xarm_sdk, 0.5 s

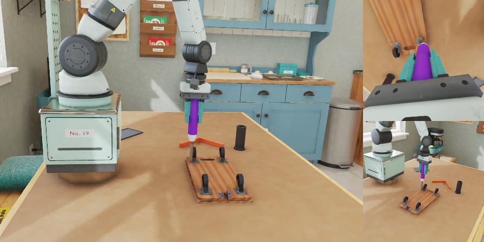R 343 29 173, -1 -2 -100, -100 3 1, 32. Camera 144 -1026 453, 14 95 -26, 99 -14 4
arm.set_servo_cartesian([343.1, 29.3, 173.0, 179.6, -0.9, -91.8])
arm.set_gripper_position(286)

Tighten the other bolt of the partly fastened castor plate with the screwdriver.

arm.set_servo_cartesian([343.2, 29.4, 171.0, 179.6, -0.8, -91.9])
arm.set_gripper_position(3)
